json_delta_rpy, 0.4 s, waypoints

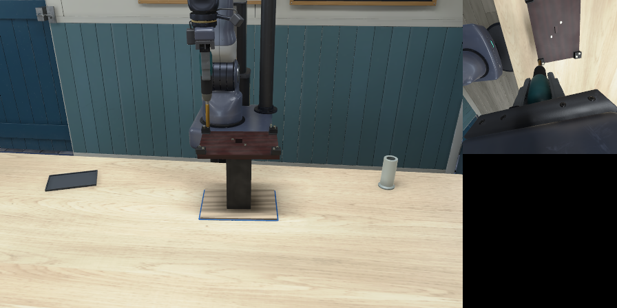R 419 10 358, -1 0 -100, 98 18 -1, 34. Base. Camera 1507 201 649, -90 -10 -43, -11 99 -1

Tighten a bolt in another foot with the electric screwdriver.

{"arm": {"position": {"x": -0.9, "y": 0.3, "z": -3.3}, "rotation": {"roll": 0.3, "pitch": -0.3, "yaw": -0.2}, "grip": 0.00}, "base": {"forward": 0.0, "left": 0.1, "turn_left": 0.0}}
